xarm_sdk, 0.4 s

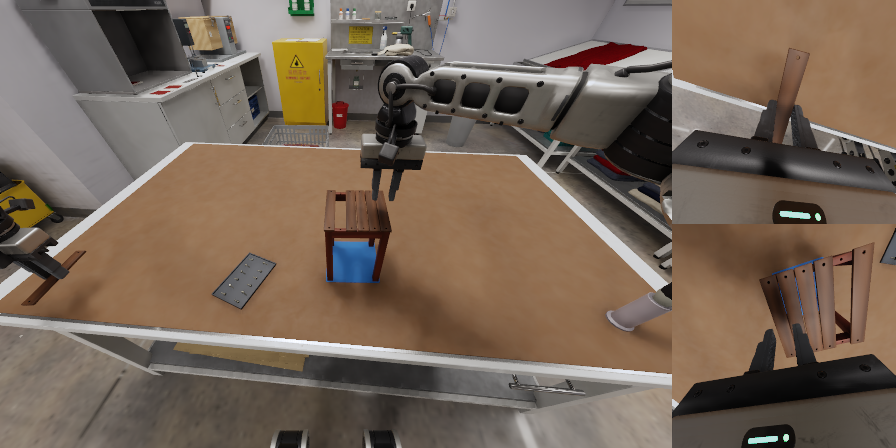R 515 -103 243, 0 0 -100, 6 100 0, 25. L 408 636 103, 0 0 -100, 4 -100 0, 22. Base. Head 0 44. Camera 122 0 533, 72 0 -70, 0 -100 0
right.set_servo_cartesian([514.8, -103.3, 242.8, -180.0, 0.1, 176.3])
right.set_gripper_position(193)
left.set_servo_cartesian([408.3, 636.4, 103.3, -179.8, 0.3, 2.1])
left.set_gripper_position(168)
base.move(0.0, 0.0, 0.0)
head.move(-0.1, 44.1)

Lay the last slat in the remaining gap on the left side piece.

right.set_servo_cartesian([519.0, -80.2, 243.0, -179.6, 0.1, 179.0])
left.set_servo_cartesian([379.8, 654.8, 103.7, -180.3, -0.1, 5.0])
left.set_gripper_position(149)
base.move(0.0, 0.0, -4.8)
